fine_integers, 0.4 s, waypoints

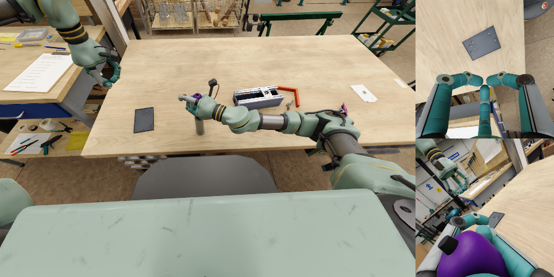R 490 83 184, 50 86 -4, 36 -25 -90, 10, tips 0 -1 136, -14 -8 56, 18 -12 84. L 535 334 224, 0 0 -100, -97 -23 0, 8, tips 0 12 133, 10 -6 132, -10 -6 132. Base. Camera 92 -2 572, 49 -2 -87, -5 -100 0
48965,8286,18376,-16613,591,-7513,952,0,-54,13640,-1354,-808,5637,1829,-1216,8380,53497,33444,22370,-24657,19464,30,787,0,1193,13272,1023,-599,13249,-1049,-588,13239,0,0,0

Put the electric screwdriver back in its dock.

48965,8286,17776,-16680,586,-7493,0,-100,185,13567,1343,1240,1937,-2102,47,2169,53471,33360,22354,-24668,19476,12,679,0,1197,13275,1016,-580,13219,-993,-596,13233,23,-29,-1
